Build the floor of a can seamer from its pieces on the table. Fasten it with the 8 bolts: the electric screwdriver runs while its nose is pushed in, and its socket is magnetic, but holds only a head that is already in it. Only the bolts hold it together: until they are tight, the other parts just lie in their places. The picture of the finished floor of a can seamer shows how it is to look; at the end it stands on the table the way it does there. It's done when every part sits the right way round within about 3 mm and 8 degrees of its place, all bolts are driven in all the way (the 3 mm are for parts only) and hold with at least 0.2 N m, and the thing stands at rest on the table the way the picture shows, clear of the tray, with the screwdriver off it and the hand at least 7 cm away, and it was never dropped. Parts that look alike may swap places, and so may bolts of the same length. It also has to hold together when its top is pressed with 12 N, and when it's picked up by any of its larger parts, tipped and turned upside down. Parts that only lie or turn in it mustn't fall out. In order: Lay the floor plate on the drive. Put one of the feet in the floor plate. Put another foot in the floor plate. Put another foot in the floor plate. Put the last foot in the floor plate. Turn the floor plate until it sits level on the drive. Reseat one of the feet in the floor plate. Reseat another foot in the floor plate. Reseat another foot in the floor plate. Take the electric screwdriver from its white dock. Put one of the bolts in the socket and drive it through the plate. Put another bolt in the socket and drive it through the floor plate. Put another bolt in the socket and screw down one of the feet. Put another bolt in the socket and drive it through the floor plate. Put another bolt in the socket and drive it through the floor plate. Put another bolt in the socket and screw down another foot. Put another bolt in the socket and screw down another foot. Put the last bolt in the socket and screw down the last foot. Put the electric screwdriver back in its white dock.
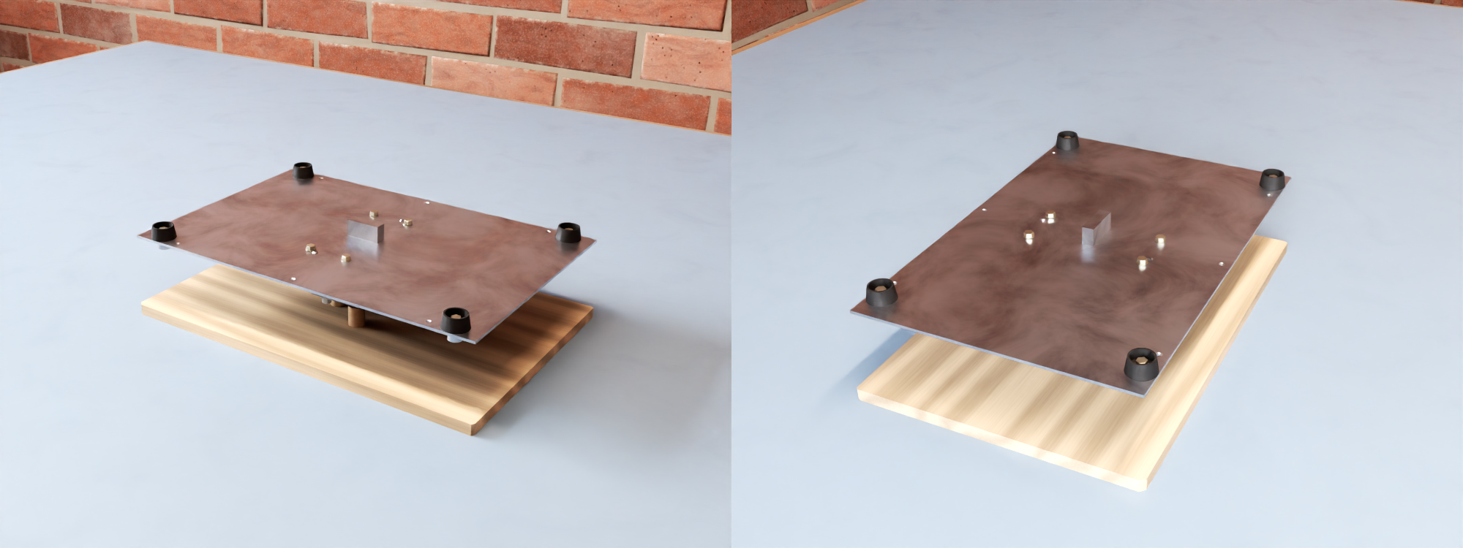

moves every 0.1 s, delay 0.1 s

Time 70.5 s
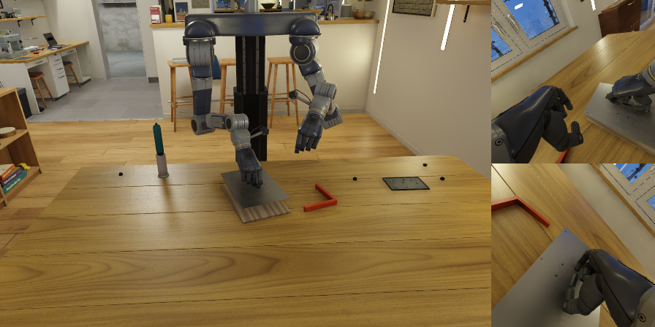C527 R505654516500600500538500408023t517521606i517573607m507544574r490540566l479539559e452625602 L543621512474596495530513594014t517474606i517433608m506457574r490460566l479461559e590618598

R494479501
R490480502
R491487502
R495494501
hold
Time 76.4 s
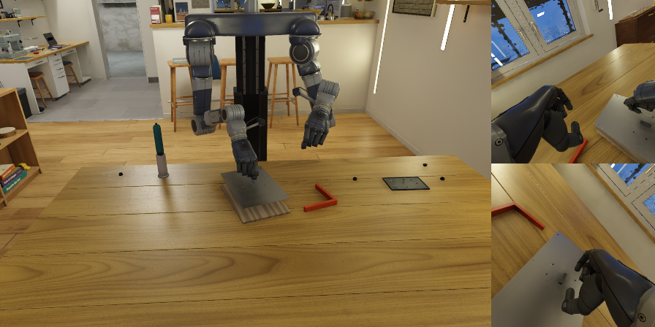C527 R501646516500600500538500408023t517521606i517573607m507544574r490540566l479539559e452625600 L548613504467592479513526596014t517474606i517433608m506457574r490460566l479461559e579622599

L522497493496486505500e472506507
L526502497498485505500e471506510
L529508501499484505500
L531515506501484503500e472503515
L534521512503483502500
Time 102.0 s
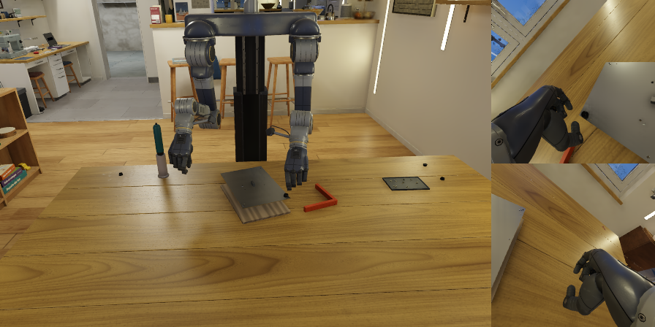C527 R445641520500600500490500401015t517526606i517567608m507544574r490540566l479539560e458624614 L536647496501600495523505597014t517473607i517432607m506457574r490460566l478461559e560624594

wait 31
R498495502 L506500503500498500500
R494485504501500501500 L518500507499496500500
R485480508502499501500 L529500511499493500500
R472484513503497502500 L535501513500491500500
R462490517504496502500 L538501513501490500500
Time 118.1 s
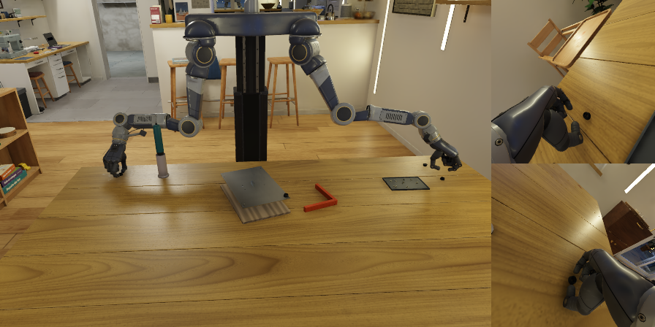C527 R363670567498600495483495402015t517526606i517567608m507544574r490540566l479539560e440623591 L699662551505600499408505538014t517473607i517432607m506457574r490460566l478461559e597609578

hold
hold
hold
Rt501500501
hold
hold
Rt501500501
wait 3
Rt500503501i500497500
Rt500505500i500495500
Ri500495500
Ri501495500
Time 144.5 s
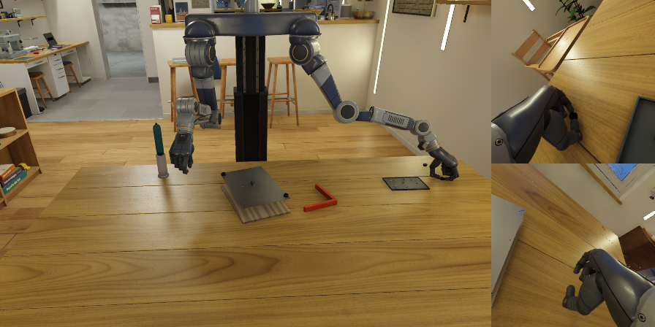C527 R446641520499600500489500401015t517526607i517567608m506544574r490540566l478539560e459623615 L698671547504600498416505554005t517469606i518440608m506457574r490460566l478461559e601607579

Lt500497500i500501500
Lt501500500i500501499r500500499
Lt501499499i501502498m500500498r500500497l501500498
Lt501498499i501504499m500500497
Lm500500497r500500497l501500497
L499498500t500498499m500500497
L499495500r500499498l500499498
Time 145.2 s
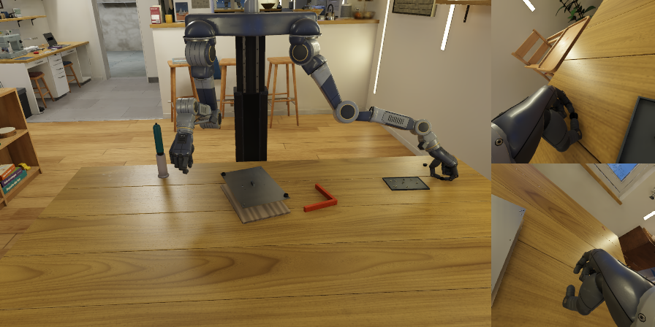C527 R446641520499600500489500401015t517526607i517567608m506544574r490540566l478539560e459623615 L698670547505600498416505554004t518468607i519441608m506457571r490460563l479461557e601607579

L499490501m500499498
L500486501
L499487501
Lr499500499
hold
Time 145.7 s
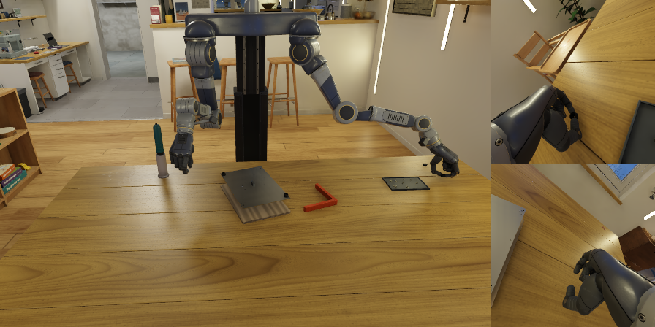C527 R446641520499600500489500401015t517526607i517567608m506544574r490540566l478539560e459623615 L698666547505600498416505554004t518468607i519441609m506456568r491459561l479460555e600608579

hold
hold
hold
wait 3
Li500504498
hold
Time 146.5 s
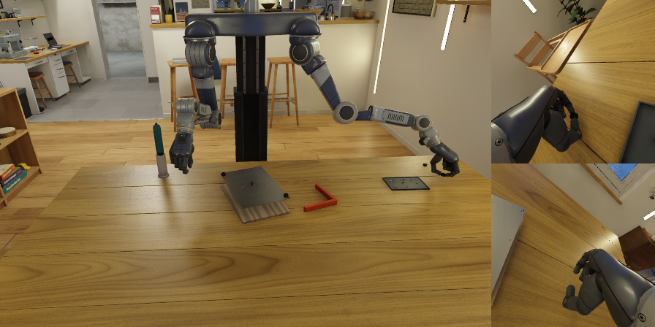C527 R446641520499600500489500401015t517526607i517567608m506544574r490540566l478539560e459623615 L698666547505600498416505554004t518468607i518441609m506456568r490459561l479460555e600607579

hold
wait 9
Lt499499499
hold
hold
hold
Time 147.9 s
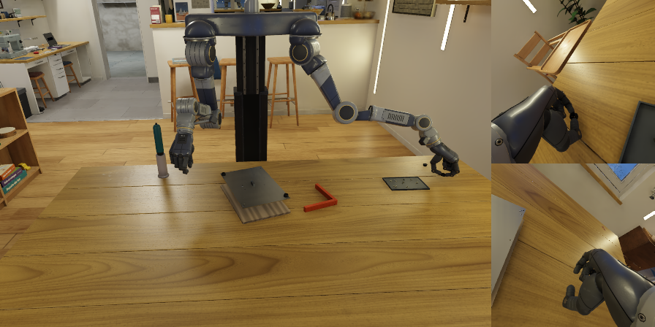C527 R446641520499600500489500401015t517526607i517567608m506544574r490540566l478539560e459623615 L698666547504600498416505554004t517468607i518441609m507456568r490459561l479460555e600607579

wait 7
R500500500 L498498500
R509500497500497498500 L494490499499501501500
R521500492500493496500 L487482497497502502500
R531500488499489494500 L475481493494503505500
R538501485499487493500 L463485489492504508500
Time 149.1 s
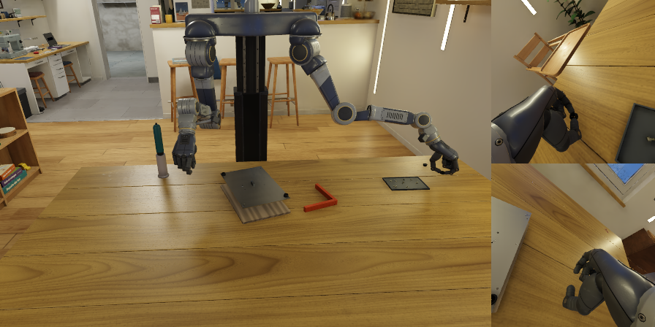C527 R452641517503600500496500400015t517526607i517567608m506544574r490540566l478539560e457624612 L694661546502600495417505555004t517468607i518441609m507456568r490459561l479460555e595610578

R541501484499486493500 L458486488490504510500
R542501484499486492500 L456486489490504511500
R543500484499486492500 L456486489490505512500
R543500484499486492500 L457487489490505512500
R543500483498486492500 L457488489490504513500
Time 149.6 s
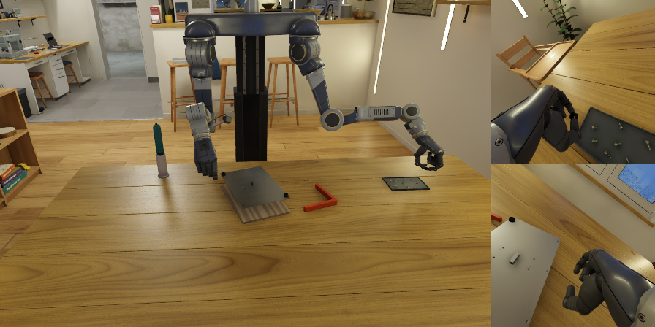C527 R476642508516599502523498403015t517526607i517567608m506544574r490540566l478539560e453625601 L670654538483596478421500562004t517468607i518441609m507456568r490459561l479460555e584616580

R543501483498486492500 L457488490490504514500
R543501482499486492500 L457487490490504515500
R542500482499486492500 L456488490490504515500e484505501
R542500482499486492500 L455489490491504515500
R542501482498487492500 L455489490492504516500
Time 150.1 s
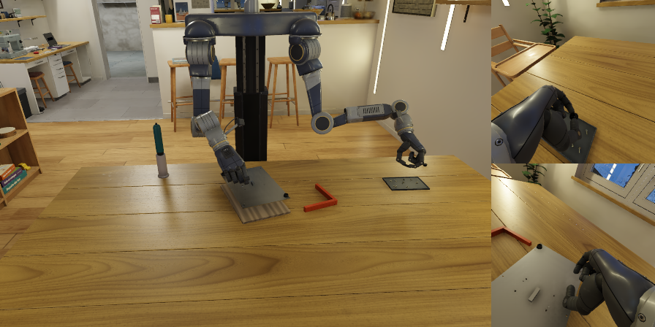C527 R501643498529595506547492412015t517526607i517567608m506544574r490540566l478539560e451623584 L646647532458583464427492568004t517468607i518441609m507456568r490459561l479460555e575620582

R542501483498487492500 L456488491492504517500
R541500484499487493500 L455488492492504517500
R537502486499489494500e503488469 L455489491493504517500
R533505490499491494500 L456490491494505517500
R525508496499494496500 L457490492495505517500
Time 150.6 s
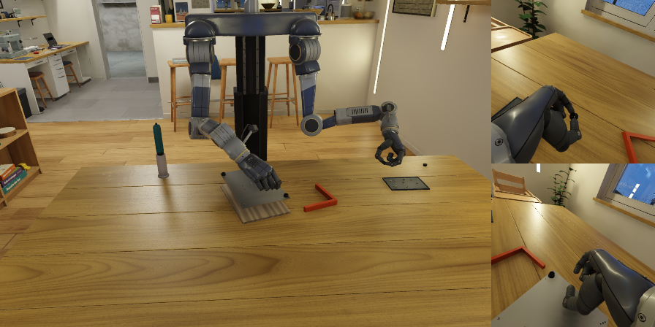C527 R523644489538592513565484426015t517526607i517567608m506544574r490540566l478539560e453617568 L621640526433561458436481575004t517468607i518441609m507456568r490459561l479460555e566622588

R517510500 L456490493495505518500
R508507502 L456489493496505518500
L455489493496505518500
L455490493497505518500
L455491492498506518500
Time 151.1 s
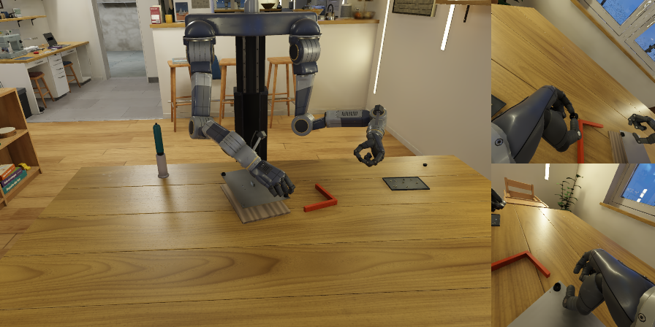C527 R530647489540591514567482428015t517526607i517567608m506544574r490540566l478539560e455617567 L596634522413532462452468582004t517468607i518441609m507456568r490459561l479460555e559624597

R499500501 L455490492499506519500
L454490493500506519500
L454490493500506519500
L455490494501506520500
L454490494503506520500
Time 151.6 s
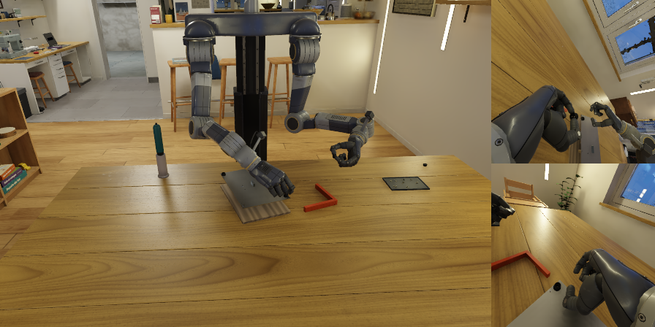C527 R530647489540591514567482428015t517526607i517567608m506544574r490540566l478539560e455617567 L571627518404499472476455586004t517468607i518441609m507456568r490459561l479460555e556625608

L453490494503507520500
L453490495504507521500
L453490495505507521500
L453489496506508522500
L453489496507508523500
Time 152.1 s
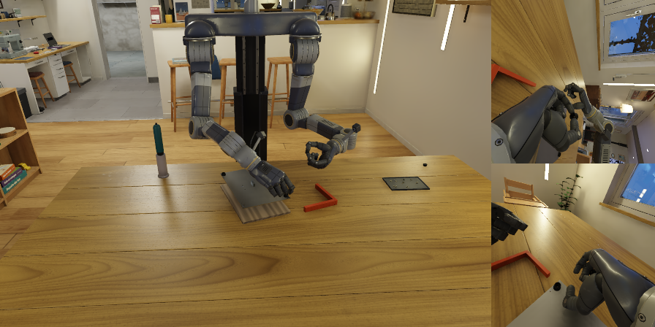C527 R530647489540591514567482428015t517526607i517567608m506544574r490540566l478539560e455617567 L545620515408463483507445583004t517468607i518442609m507456568r490459561l479460555e557624615

L453489496509508523500
L454490497510508523500
L462492498509506519500
L473494499506504513500
L486496501503502507500
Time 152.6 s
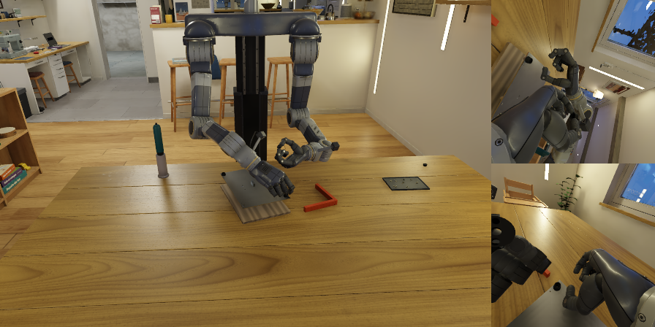C527 R530647489540591514567482428015t517526607i517567608m506544574r490540566l478539560e455617567 L523614513428432486541442570004t517468607i518442609m507456568r490459561l479460555e559624617

hold
L500499501500500500500
hold
hold
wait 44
Lt501499499
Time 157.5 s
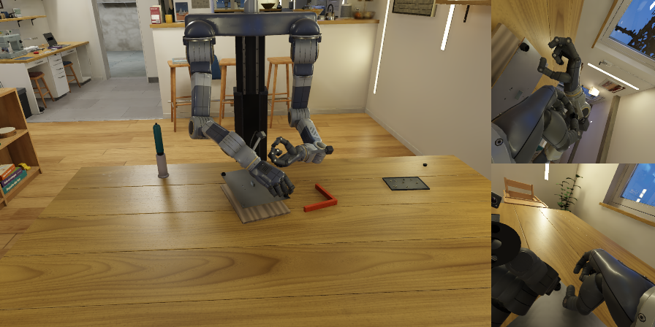C527 R530647489540591514567482428015t517526607i517567608m506544574r490540566l478539560e455617567 L521613513430430486544442569004t517468607i518442609m507456568r490459561l479460555e559624617

hold
R497496500 L499501499497501499500
R489488498 L497504495491504495500t500499499
R478483499500502501500 L495507490484507490500
R466484505500506503500 L492508487478509487500t499499499
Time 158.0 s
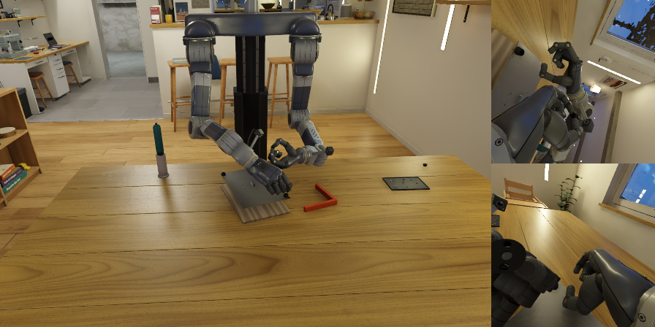C527 R525643488539591513566482427015t517526607i517567608m506544574r490540566l478539560e453617567 L520615511425434499544448573004t518468607i518442608m507456568r490459561l479460555e558625609

R459489512500509505500 L491509486475510485500
R457494517501512506500 L491508486475510484500
R457498519501514507500 L491508486475511484500
R457500520501514507500 L491508487474511484500
R457500520501514508500 L490508487474510485500
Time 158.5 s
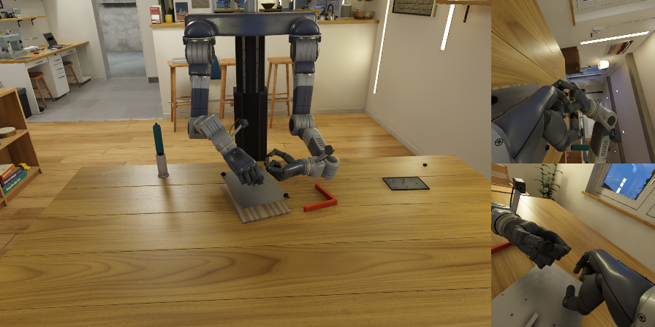C527 R502640496532595506550489414015t517526607i517567608m506544574r490540566l478539560e450623584 L515622504414467540549474583004t517468606i518442608m507456568r490459561l479460555e558621582

R457501519502514508500 L490507487475510485500
R457501519502514508500 L490507487475510484500
R457501519501514508500 L490507487474510484500
R457500519501514508500 L489507488474510484500
R457500519501514508500 L489507489474510484500
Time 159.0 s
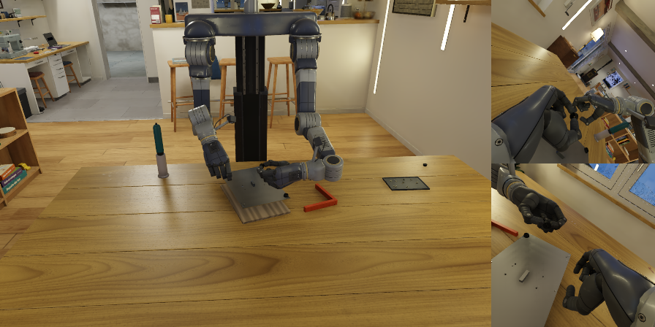C527 R478641506519598501526496403015t517526607i517567608m506544574r490540566l478539560e453625600 L509628498422516561561498579004t517468606i518442608m507456568r490459561l479460555e561612563

R457501519501514508500 L488508489475510485500
R458501519501514508500 L488508489475510485500
R458501519501514508500 L489508490474510484500
R459501518501514507500 L489507491474510484500
R463500516501512506500 L489507491475510485500
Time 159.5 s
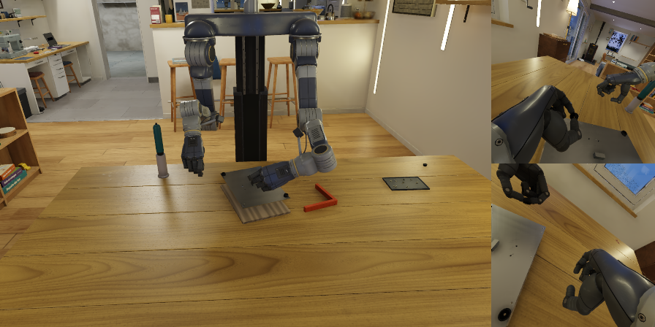C527 R454641516505600499499499400015t517526607i517567608m506544574r490540566l478539560e457624612 L504635491446564554577512563004t517468606i518442608m507456568r490459561l479460555e559605554

R471500512501509505500 L488508491475510485500
R481500509501506504500 L487509492474511485500
L488510492474511485500
R498499502500501501500 L488511493474510485500
L489513493475510485500
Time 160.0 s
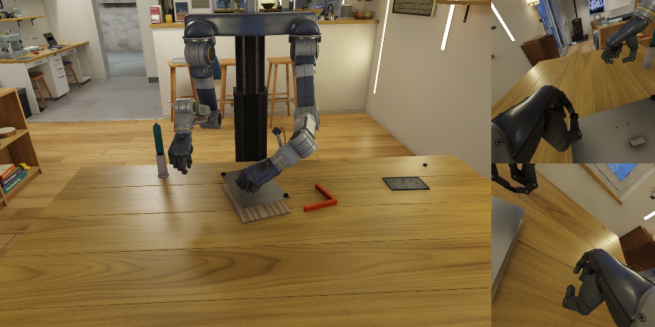C527 R445641519500600500489500401015t517526607i517567608m506544574r490540566l478539560e459623614 L499642485477595522591513539004t517468606i518442608m507456568r490459561l479460555e557605554

R501500501 L490515494477509486500
L493519496483506490500
L496520499490504495500
L498516500496502498500
L500509500
